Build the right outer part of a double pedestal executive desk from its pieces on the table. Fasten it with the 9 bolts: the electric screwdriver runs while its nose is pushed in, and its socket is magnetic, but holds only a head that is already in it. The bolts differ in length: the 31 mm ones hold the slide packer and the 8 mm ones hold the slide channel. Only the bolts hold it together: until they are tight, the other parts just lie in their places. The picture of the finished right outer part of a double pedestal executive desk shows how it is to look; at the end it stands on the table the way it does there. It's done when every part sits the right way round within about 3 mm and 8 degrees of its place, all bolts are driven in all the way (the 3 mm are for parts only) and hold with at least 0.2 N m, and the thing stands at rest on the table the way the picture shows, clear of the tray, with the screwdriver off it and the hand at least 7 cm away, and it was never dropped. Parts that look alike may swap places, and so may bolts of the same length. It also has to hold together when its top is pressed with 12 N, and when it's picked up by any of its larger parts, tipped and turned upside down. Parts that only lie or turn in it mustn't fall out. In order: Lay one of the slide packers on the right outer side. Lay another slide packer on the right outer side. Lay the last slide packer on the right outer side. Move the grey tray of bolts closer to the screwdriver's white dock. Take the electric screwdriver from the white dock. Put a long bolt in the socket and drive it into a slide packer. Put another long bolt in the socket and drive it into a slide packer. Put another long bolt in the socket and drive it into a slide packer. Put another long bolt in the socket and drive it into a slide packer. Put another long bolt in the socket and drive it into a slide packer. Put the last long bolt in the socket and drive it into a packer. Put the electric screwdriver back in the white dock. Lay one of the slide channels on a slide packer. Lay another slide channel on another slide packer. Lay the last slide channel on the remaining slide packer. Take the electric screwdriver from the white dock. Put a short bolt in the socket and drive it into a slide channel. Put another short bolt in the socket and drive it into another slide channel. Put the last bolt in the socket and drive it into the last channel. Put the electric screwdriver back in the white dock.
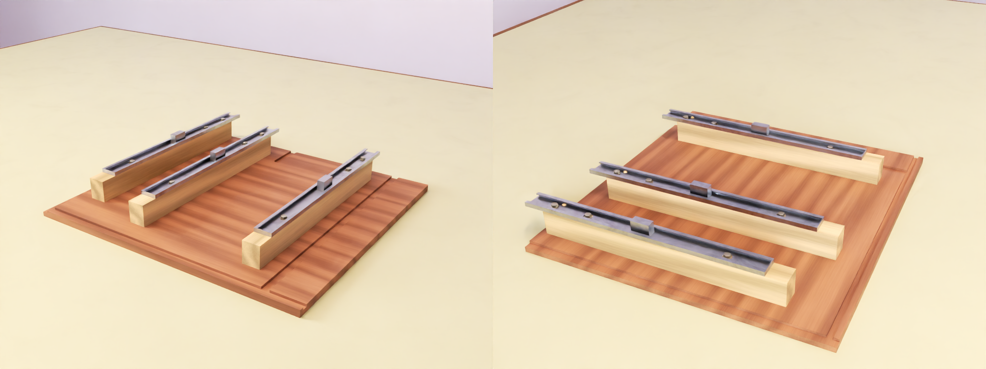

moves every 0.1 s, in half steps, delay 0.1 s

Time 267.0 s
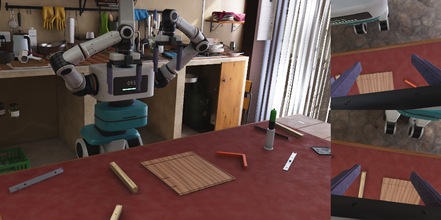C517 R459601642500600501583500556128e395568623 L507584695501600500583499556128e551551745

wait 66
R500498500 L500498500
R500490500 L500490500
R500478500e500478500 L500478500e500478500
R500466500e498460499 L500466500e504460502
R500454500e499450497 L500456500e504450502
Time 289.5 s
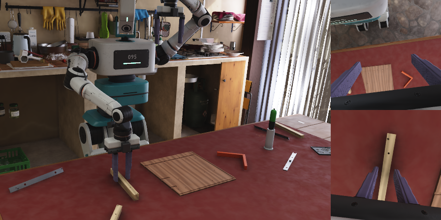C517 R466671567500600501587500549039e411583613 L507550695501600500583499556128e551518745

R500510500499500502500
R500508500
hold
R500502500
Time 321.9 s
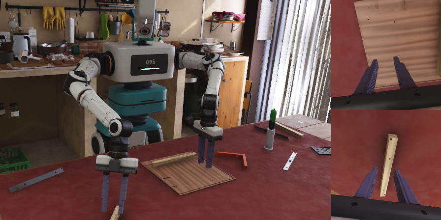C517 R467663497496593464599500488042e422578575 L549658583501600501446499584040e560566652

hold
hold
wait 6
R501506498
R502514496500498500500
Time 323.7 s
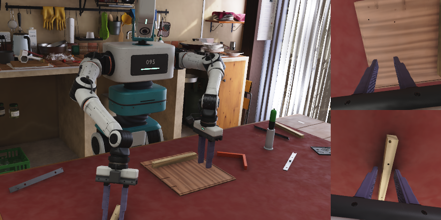C517 R467671495496593463599500489042e427584576 L549658583501600501446499584040e560566652

R500504500
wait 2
R500500500500500500460
R500500500500500500460
R500500500500500500460
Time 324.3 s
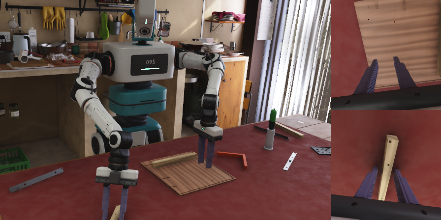C517 R467672495496593463599500489042e427584576 L549658583501600501446499584040e560566652

hold
R500500500500500500477
hold
hold
hold
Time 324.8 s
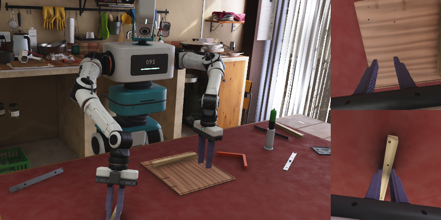C517 R467672495496593463599500489018e427584576 L549658583501600501446499584040e560566652

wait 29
L500500500500500500505
R500494500 L497498501498498504500
R501484503 L491496505498494510500
R501470503 L486492507496490518500
R503456503501498498500 L481490509496488524497
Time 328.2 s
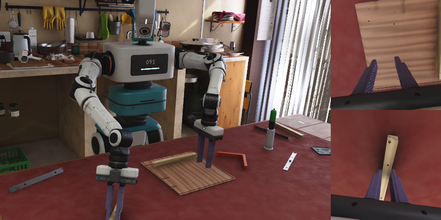C517 R467669495496593463599500489018e426582576 L547657584493600499443497582045e563565654

R507448514501496494500 L478488510496488529500
R510448531501496487500 L475488511495486531500
R512458545503492484500 L475486511497484531500
R519470559504488477500 L475484511497484531500
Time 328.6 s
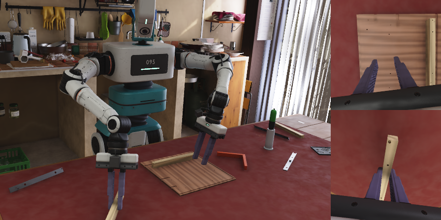C517 R470658501505593464599492493018e414575576 L542654586472596494436486575042e572567661

R523480570503486473500 L475486511499486532500
R527484576503486469500 L475484511498486534500
R528486579503486469500 L475482511500486535500
R527490580503486469500 L478482510500488533500
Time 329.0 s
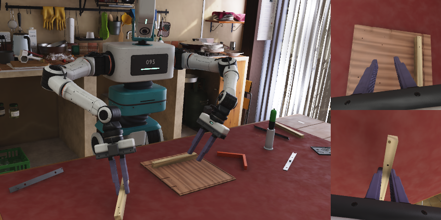C517 R475654518529590467595470503018e395575580 L536651588449585488433470568042e580572668

R528490579501486468500 L478484510500488533500
R526488578500484467500 L477484512502488534500
R526484578499484469500 L477482512502488534500
R525484580499486469500 L477480512502490534500
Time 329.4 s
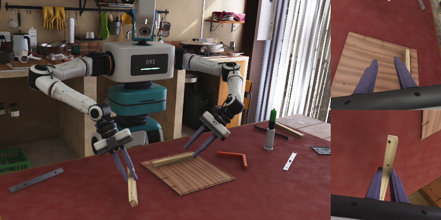C517 R481651535553580471585449513018e381576587 L531647591431570484437453562042e585579674

R525486580499486469500 L477480512505490533500
R525486580499486469500 L478482510505490533500
R524484579497488468500 L478480510504492535500
R524482579497488468500 L479480512504492535500
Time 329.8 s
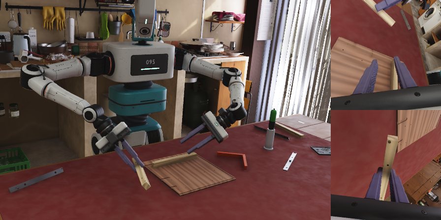C517 R486648552573564476568430522018e372578594 L526643593416551480447436556042e587587678

R520484568497490472500 L484482510505494528500
R513488548497494481500 L488488508503496521500
R511492534498496486500 L491492505502498516500
R512496532499496487500 L494494504502498514500
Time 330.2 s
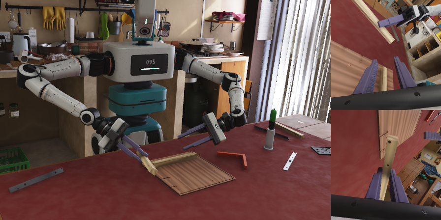C517 R490645564584551479555421527018e368579598 L523639595409536478458426552042e587592681

R511496529499496487500 L494492504503498512500e499506502
R509494528497496488500 L491492505503498512500
R507494527496496489500 L494492504501498512500
R507492523498498490500 L494494504502500510500
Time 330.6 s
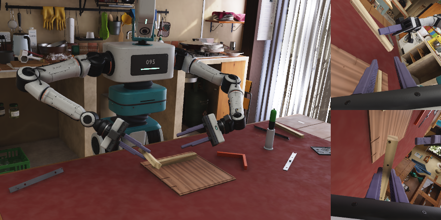C517 R492644570589543482546417530018e366583601 L521638596407528477464421550042e587594682

R507494523498498490500 L494494504502500510500
R505494522498498490500 L495494502502498510500
R507492523498498490500 L497494503502498510500
R507492523498498490500 L494494504502500510500
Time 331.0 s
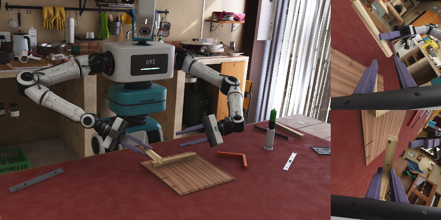C517 R493642576592536483540414532018e364589605 L520636596405522477470418548042e586597683

R507492532498496486500 L491492505502500514500
R513488548496494480500 L489486506503498521500
R515486559494494475500 L487484509505498527500
R515484568494496471500 L486484511505498527500
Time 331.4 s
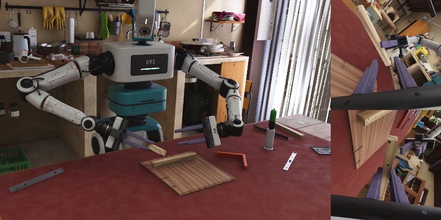C517 R496640585596522486526410536018e362598611 L518634598403508477482413546042e585602684

R516480575494494469500 L483484508505498527500
R515480573494494471500 L480486506503500521500
R515484564495494473500e509538524 L477490503502500514500
R513488550494496480500 L478494499503500508500
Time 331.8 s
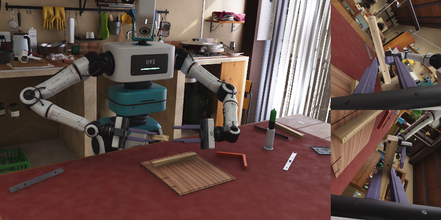C517 R499636601599499489504409541018e363609620 L514631599403493476496410543042e583607685

R508490535496498485500e509518504 L480498495
R504496520499498493500 L483498494
R501498507499498497500 L486498496
hold
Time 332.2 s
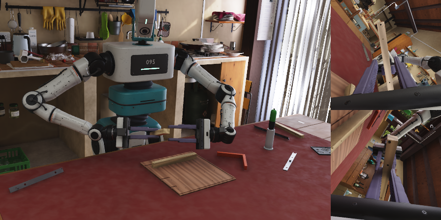C517 R500634606599492490497410543018e364612621 L510630598403492476497409542042e582608684

hold
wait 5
L498500499
L492500499
L484498497
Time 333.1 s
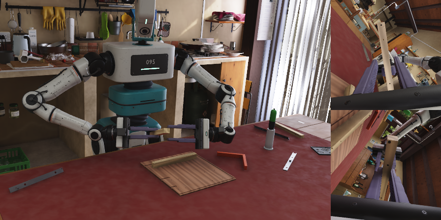C517 R500634606599492490497410543018e364612621 L509630598403492476497409542042e582608684

L476496494
L475496491
L477496492
L480496495
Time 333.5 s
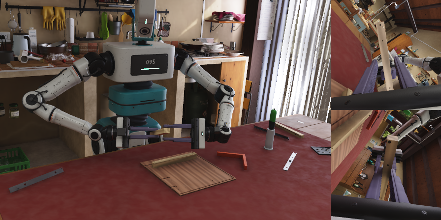C517 R500634606599492490497410543018e364612621 L504629596403492476497409542042e581608682

L486496498498500499500
L492500499
L495500498
L496500498
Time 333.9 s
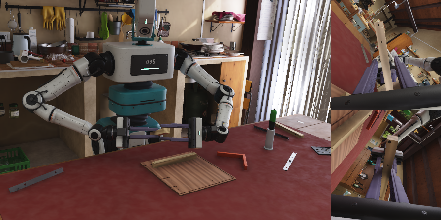C517 R500634606599492490497410543018e364612621 L502629596403492476497410543042e580608682

hold
L500500500500500500460
L500500500500500500460
L500500500500500500460
L500500500500500500467
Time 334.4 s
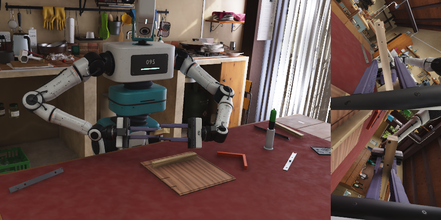C517 R500634606599492490497410543018e364612621 L501629596403492476497410543023e580608681

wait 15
R500500500500500500520
hold
hold
hold
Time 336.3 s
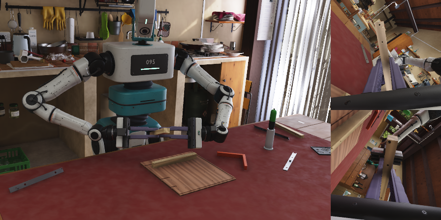C517 R500634606599492490497410543030e364612621 L501629596403492476496410543018e580608681

R498500499
R472504505
R439506508
R445506506501500503500
